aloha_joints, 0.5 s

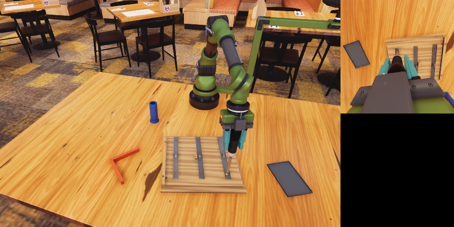R joints -17 30 6 79 -24 69 -16, 493 186 182, 21 6 -98, 36 -93 2, 39. Camera 1059 164 720, -75 -26 -60, -31 95 -2
[-0.295, 0.524, 0.110, 1.385, -0.422, 1.198, -0.273, 0.41]

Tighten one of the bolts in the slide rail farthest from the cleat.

[-0.295, 0.519, 0.111, 1.419, -0.414, 1.161, -0.255, 0.31]
